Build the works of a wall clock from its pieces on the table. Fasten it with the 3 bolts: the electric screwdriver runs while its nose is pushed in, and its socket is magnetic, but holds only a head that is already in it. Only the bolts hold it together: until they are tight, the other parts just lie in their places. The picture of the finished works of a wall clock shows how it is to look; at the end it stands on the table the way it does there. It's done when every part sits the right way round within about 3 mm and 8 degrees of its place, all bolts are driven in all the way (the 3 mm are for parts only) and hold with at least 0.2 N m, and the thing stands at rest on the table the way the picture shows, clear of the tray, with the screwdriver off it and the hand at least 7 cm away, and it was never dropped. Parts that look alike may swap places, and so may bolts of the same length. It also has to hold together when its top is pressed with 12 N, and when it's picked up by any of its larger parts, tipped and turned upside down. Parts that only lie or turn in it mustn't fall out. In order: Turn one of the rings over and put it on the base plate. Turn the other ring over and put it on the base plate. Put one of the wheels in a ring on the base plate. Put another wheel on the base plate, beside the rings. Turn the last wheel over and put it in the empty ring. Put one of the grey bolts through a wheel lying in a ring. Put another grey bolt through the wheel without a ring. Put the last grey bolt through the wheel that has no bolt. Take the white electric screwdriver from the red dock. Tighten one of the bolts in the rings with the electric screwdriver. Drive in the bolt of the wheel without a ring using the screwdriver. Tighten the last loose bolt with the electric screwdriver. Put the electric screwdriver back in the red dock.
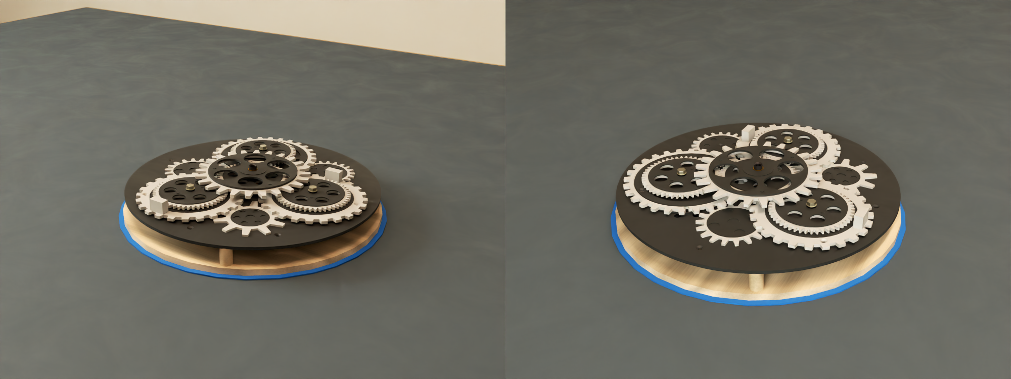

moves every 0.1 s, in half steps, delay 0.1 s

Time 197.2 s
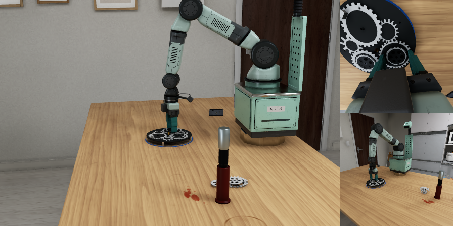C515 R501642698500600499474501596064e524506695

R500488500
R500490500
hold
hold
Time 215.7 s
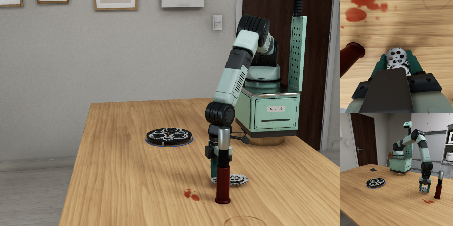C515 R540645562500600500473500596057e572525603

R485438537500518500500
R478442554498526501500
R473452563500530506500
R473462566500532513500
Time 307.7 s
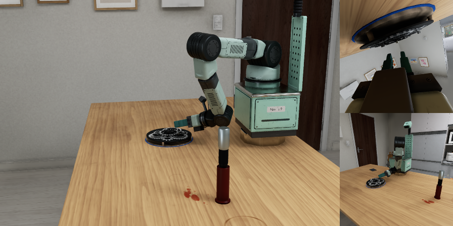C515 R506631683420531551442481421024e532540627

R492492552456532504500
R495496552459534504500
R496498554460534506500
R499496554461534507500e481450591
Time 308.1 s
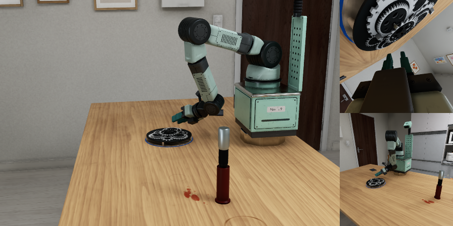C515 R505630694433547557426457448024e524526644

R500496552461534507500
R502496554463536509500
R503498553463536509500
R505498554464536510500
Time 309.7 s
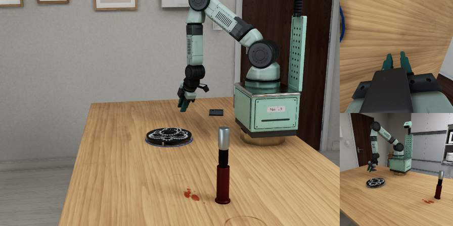C515 R514629743474588541470452583024e537497718

R528506557477544510500
R529504555478542508500
R532504552480542507500
R536504554480542507500
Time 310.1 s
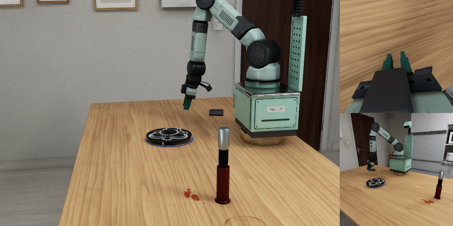C515 R520631755480593532502468595024e547496731

R540506553480542507500
R542506551481544506500
R543506553483546504500
R543506550483542504500
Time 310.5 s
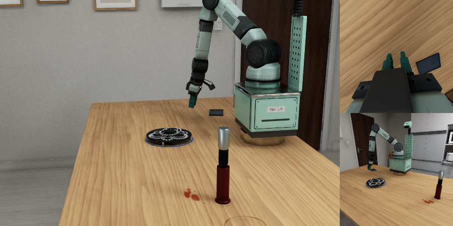C515 R529632767485596524535483592024e555497740

R546508550483544504500
R548508546483544502500
R549508545484544500500
R551508543487546500500e487516506
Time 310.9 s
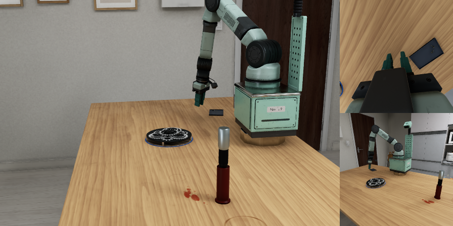C515 R539633778489598515564495577024e559499744

R552510542487546500500
R554512541487544498500
R557514538487544498500
R556514534489544496500
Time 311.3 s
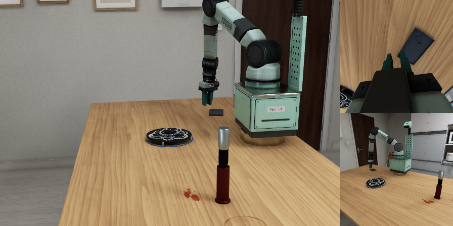C515 R551636787494599508586501550024e555503746

R556516534490544495500
R548520528492538497500
R541526523492532497500
R530528516495522497500
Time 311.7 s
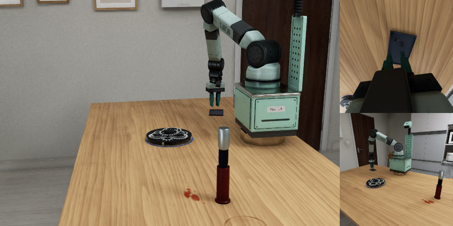C515 R562640794498600502598501521024e554510750

R519526510497512497500
R510520505499506498500
R503514503
hold
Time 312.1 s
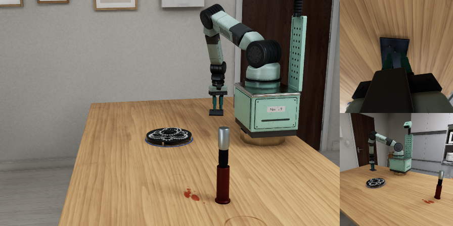C515 R565645796500600500599500513024e553517754

hold
hold
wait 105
R500502500500500500487
hold
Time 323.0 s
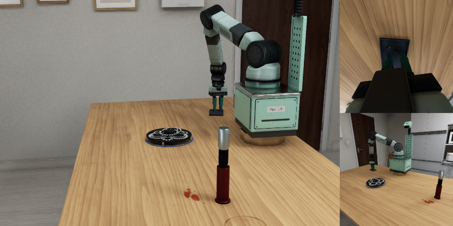C515 R565645796500600500599500513024e553517754

R499504498500502500500
R497508497
R497510497
R499510498
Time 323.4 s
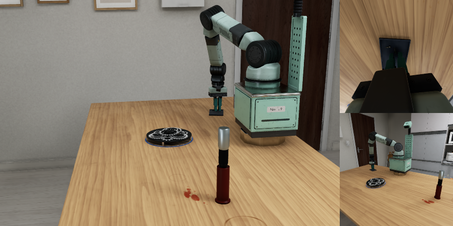C515 R565647795500600500599500512011e553518755

R500508500
R500506500
R500504500
R500504500
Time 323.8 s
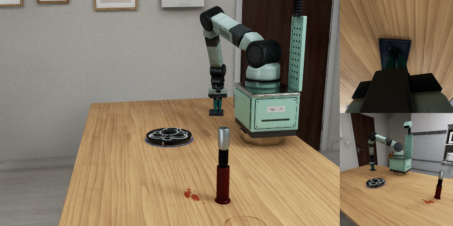C515 R565648795500600500599500512011e553519755

hold
R498502501
R498502501
R500500500
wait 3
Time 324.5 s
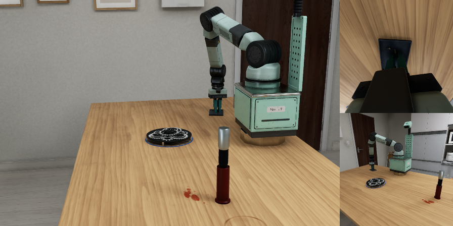C515 R565649795500600500599500512011e553520756

hold
hold
hold
R500500500500500500489
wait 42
R500498500
R500492500
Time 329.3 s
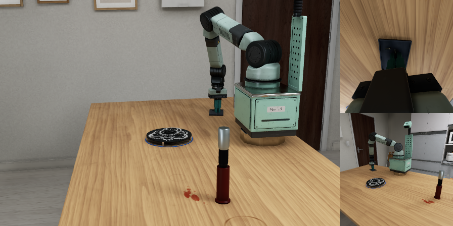C515 R565649795500600500599500512006e553520756

R497480497
R492466488500502500500
R483452475
R469450455500502500500
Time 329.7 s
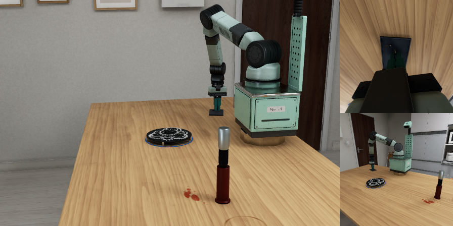C515 R564644794500600500599500511006e553516753

R456454437499504498500
R451464428490504498500
R451474428483504499500
R447480427475504498500
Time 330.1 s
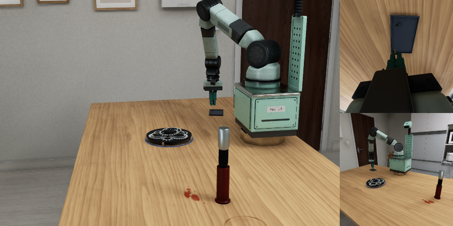C515 R556635782500600498600500509006e547506742

R449484428469504498500
R449486428466502498500
R450488430466502498500
R451490428466504498500
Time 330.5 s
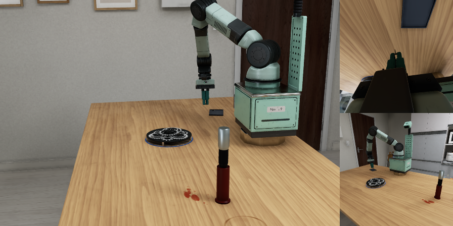C515 R544630766502597476600500506006e540506734

R452492426465504499500
R456494427466504500500
R454496429466504500500e482526500
R454496426465504499500
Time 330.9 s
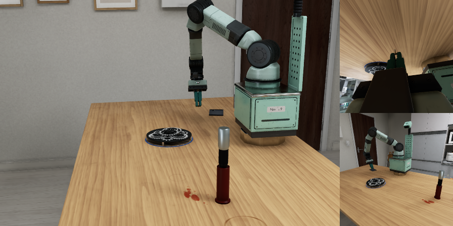C515 R534629750502588453600499504006e536509732

R453496424465504499500
R453498427466504500500
R454500429464504502500
R453502427464504502500
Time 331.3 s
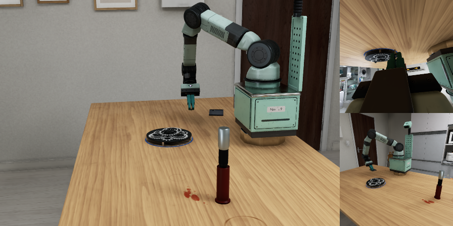C515 R524628733502573432600499501006e532515732

R452504426466504500500
R452506426467504502500
R452508426467506502500
R456508427467504502500
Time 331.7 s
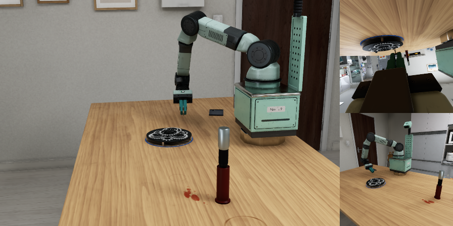C515 R514629717499553415600499499006e529525734

R457508432467504502500
R460510439470504502500
R466512448474504501500
R477516464483502502500
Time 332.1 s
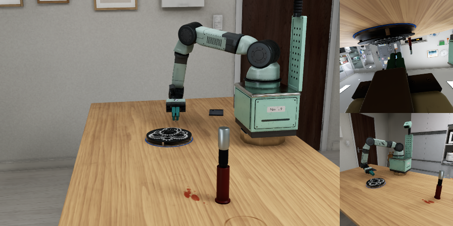C515 R504631702496531405600499496006e526537735

R486520478489502502500
R494516490
R497510497
R499506498
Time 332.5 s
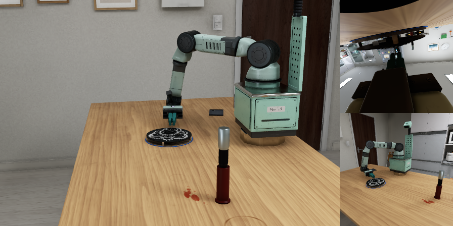C515 R501634696495521402600500495006e524545735

hold
R500500500
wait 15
R500502500
hold
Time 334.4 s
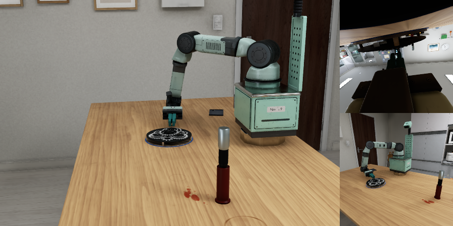C515 R500635696495522402600500495006e524545735

R500504500
R500504500
R500504500
hold
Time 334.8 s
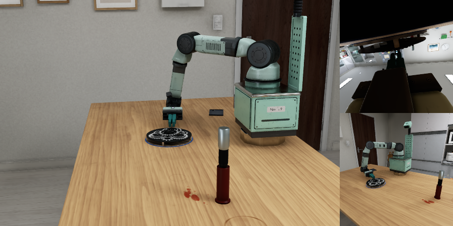C515 R501636696495521402600500495006e524546735

R500504500
R500504500
R500504500
R500504500
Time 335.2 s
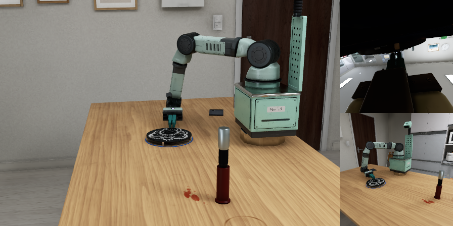C515 R501636696495521402600500495006e524547735

R500506500
R500506500
hold
R501502502
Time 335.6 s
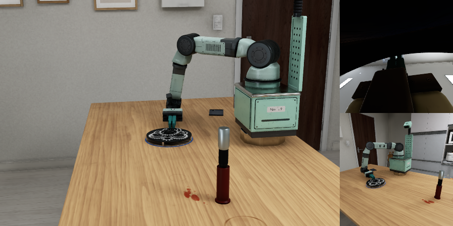C515 R500638696495521402600500495006e524548735

hold
hold
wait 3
R500502500502500499514
R500502500502500499507
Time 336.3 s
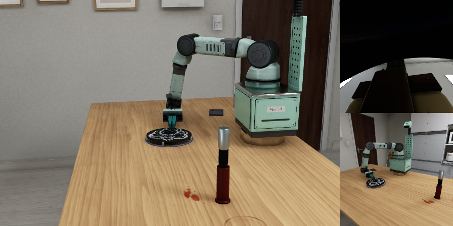C515 R501638696495521402600500495006e524548735

hold
hold
R500498500
R500496500
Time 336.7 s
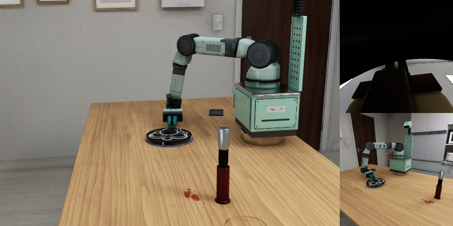C515 R501638696495522403600500495013e524548735

R501494502
R500490503
R500486503500500500511e498490494
R500486503
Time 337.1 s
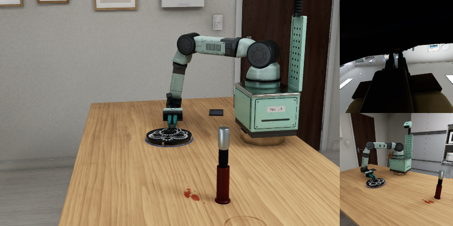C515 R501637696495522403600500495013e524547735

R500490503
hold
R500498500
hold
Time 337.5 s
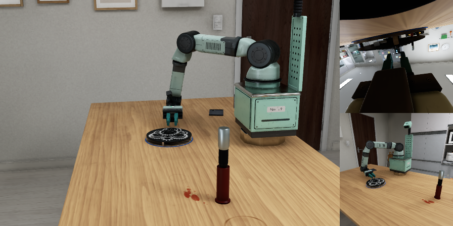C515 R501634697495522403600500495024e524545735

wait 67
R503494503500498500500
R505490509503494500500
R512484524508488501500
R521482537513482500500
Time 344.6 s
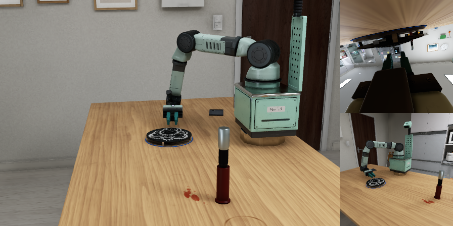C515 R501633698497523403600500497024e524544734

R530484550518474500500
R535486559523468502500
R538488562524468503500
R541492563524466506500
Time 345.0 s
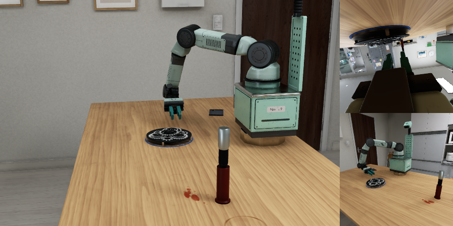C515 R507630708514535407599500514024e524537733

R542494564522466507500
R541494565522466507500
R541496565523466509500
R539498564522466510500
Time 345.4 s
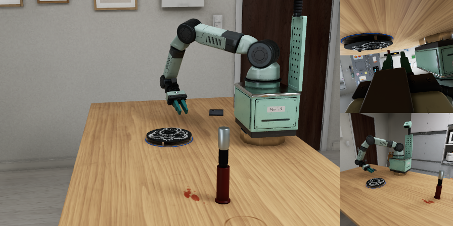C515 R516628723533552421592500539024e525531731

R542500564522464513500
R540500561520466514500
R538500562520466514500
R542502567519466516500
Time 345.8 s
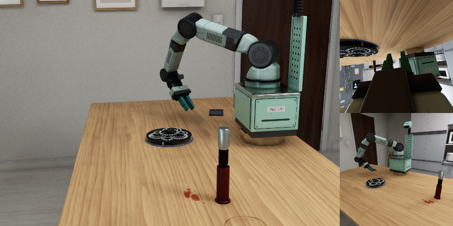C515 R525628736545567441579500561024e525525728

R541502565517466517500
R539502567517468517500e510472494
R539504569516466518500
R540506568514466519500
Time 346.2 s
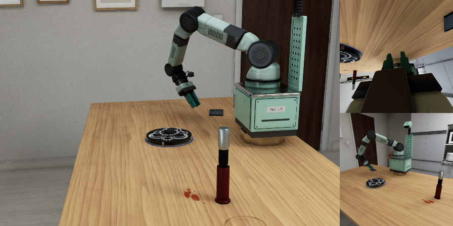C515 R534628751548579463562500579024e528518727

R539506567513468521500
R539506567511466522500
R539506564508466522500
R541508565508466522500
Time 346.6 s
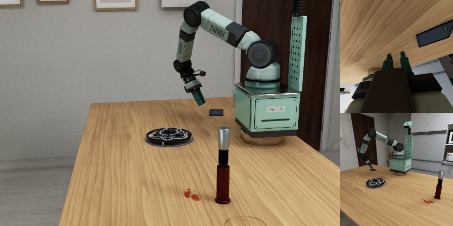C515 R543630766542589482539500592024e533512731

R539508564508468522500
R538506565507468523500
R539510564503468521500
R543514566502466517500
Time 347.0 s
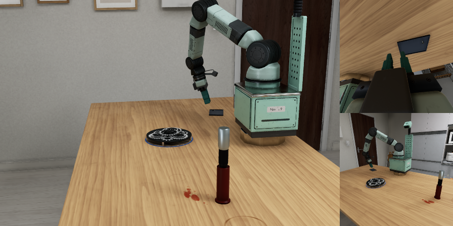C515 R551631781529596496515500599024e544507740

R542520567501466510500
R541526565501468504500
R534532558501472502500
R526536546500476500500
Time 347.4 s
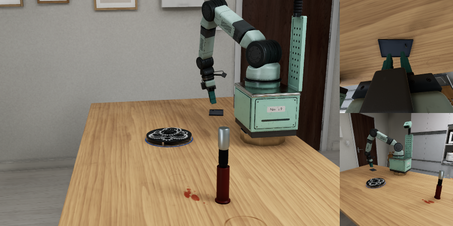C515 R560635795521598502489500599024e556509751

R516536531502484499500
R507530518502492499500
R504522507500496500500
R501512502
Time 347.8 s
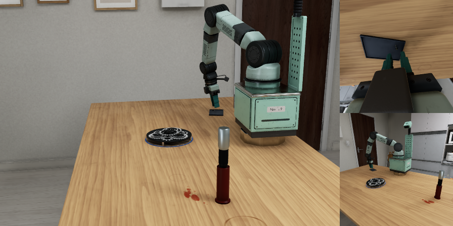C515 R564643803521598505477500597024e559516757

hold
hold
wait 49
R500500500500502500487
R500504500
